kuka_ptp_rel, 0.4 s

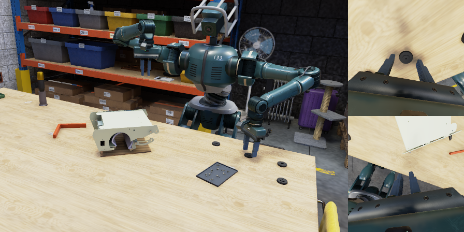R joints 120 47 -93 104 -65 102 24, 409 -200 291, 0 0 -100, 58 -82 0, 18. L joints 102 65 -119 108 -91 71 -5, 419 328 26, 0 0 -100, -73 -68 0, 58. Torso joints 297. Base. Camera 1584 458 579, -86 -37 -35, -41 91 6

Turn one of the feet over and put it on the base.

L: PTP_REL {A1 -1.23, A2 -0.39, A3 -0.28, A4 -0.45, A5 -0.75, A6 -1.24, A7 0.19}
